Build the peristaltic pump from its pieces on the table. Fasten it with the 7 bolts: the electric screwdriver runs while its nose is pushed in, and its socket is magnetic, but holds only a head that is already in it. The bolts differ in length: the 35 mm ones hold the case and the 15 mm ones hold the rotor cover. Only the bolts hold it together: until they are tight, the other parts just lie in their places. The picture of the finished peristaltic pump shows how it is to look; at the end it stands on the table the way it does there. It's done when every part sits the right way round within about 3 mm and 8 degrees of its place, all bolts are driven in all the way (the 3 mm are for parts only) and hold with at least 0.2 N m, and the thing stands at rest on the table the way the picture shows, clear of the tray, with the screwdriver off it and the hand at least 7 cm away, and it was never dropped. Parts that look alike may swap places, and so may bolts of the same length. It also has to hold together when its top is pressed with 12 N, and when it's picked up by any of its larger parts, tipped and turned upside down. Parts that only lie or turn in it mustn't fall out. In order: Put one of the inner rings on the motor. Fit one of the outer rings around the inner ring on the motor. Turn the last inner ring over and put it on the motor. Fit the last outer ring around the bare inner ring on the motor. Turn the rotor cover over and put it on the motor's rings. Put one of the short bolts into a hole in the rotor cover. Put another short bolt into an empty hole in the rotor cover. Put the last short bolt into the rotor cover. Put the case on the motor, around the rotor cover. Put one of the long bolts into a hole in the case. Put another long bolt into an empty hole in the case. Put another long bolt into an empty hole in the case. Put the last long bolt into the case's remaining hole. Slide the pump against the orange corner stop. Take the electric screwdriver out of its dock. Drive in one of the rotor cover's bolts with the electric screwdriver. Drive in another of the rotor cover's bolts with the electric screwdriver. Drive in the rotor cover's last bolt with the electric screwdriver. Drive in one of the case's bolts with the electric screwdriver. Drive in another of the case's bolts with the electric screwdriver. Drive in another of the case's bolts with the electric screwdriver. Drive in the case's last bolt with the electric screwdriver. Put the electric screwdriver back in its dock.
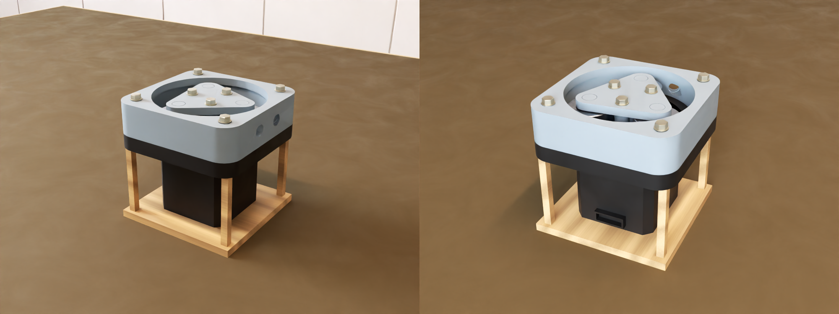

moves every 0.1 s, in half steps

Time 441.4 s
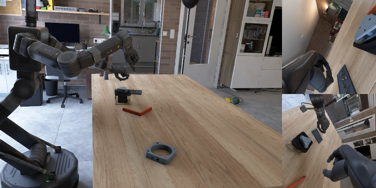C518 R496566587542590510488495599011t515529625i515566625m506543574r490540566l478539560e423550518 L479602657547579540412542521000t518460606i519446607m507456568r490459561l478459555e385582703

R526502525495464482500 L495480465524528487500
R527502524494464484500 L495480465524530487500e504484512
R528502522496464485500 L495482465524530487500
R528502522496466485500 L496484468524528487500
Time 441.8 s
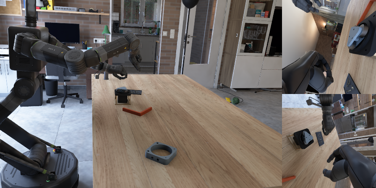C518 R503566592548586519462501593011t515529625i515566625m506543574r490540566l478539560e428549528 L479598649563566541423544546000t518460606i519446607m507456568r490459561l478459555e385580706

R527504521495468487500 L497488466524528487500
R524502519495470487500 L498488467525530485500
R517502517496476488500 L498488467524530487500
R511498512498484492500 L497488466525528488500
